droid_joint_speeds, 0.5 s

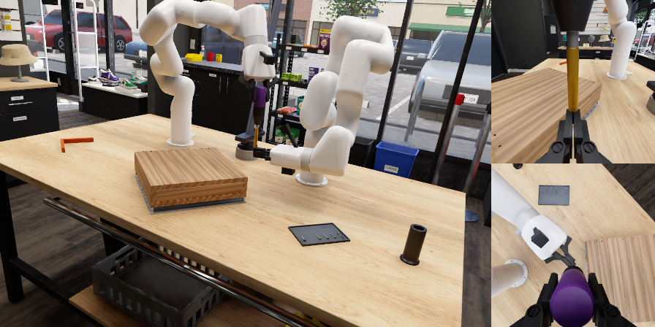R joints 170 -30 -86 102 -46 64 -135, 303 195 340, 25 32 -92, 77 -64 -1, 36. L joints -89 10 56 160 59 85 16, 303 222 148, 9 -99 -8, -100 -9 0, 2. Camera 1324 738 522, -82 -46 -34, -51 85 9

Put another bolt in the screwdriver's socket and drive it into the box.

[0.00, 0.01, 0.02, -0.03, 0.02, 0.03, -0.01, 0.99, 0.00, 0.00, 0.00, 0.00, 0.00, 0.00, 0.00, 1.00]
